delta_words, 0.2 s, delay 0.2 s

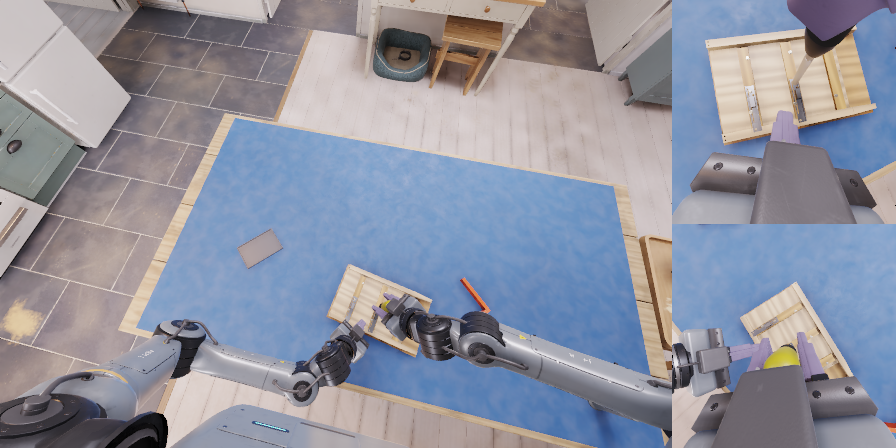R 131 741 47, -35 87 36, 70 -1 71, 37. L 76 847 -9, 40 82 41, 72 0 -70, 0. Base. Camera 930, 0 93 36, 100 0 0

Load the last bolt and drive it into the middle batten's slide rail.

R right 1 down 1 away 1 tipaway 0 close 37 L right 0
